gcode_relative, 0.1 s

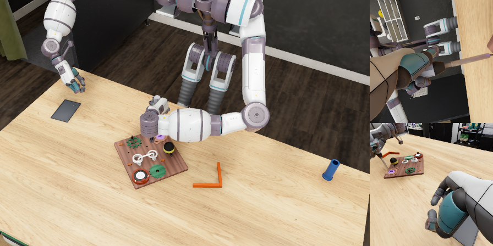R 446 -474 881, -35 45 -82, 85 53 -7, 3, tips 24 41 134, 27 75 136, 8 54 92. L 426 -102 938, -48 -81 -34, 87 -48 -11, 0, tips 84 -118 98, 31 -42 82, 7 -44 71. Base. Camera 1550 543 2149, -64 -26 -72, -43 90 5

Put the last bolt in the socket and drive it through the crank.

T1 G91 G1 X8.6 Y-11.4 Z-7.4 A-3.2 B-2.0 C-1.2 S2.8
